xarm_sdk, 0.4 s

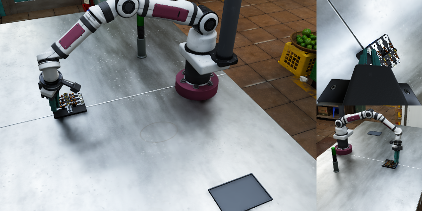R 545 -48 31, 7 -34 -94, -62 -75 22, 11. Camera 518 875 728, -29 -72 -63, -93 37 0
arm.set_servo_cartesian([545.1, -47.9, 31.0, 166.7, -15.2, -35.7])
arm.set_gripper_position(112)

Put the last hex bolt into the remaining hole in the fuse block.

arm.set_servo_cartesian([545.1, -47.8, 28.7, 166.7, -15.2, -35.7])
arm.set_gripper_position(4)
